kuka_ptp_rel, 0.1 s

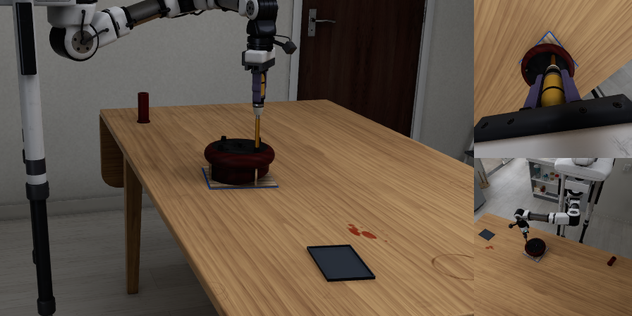R joints -18 109 90 98 72 87 -41, 677 -273 1003, 1 0 -100, -62 -78 -1, 29. Torso joints 638. Base. Camera 74 -1849 1347, 31 90 -29, 95 -32 3

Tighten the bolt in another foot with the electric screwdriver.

GRIP(16.6)
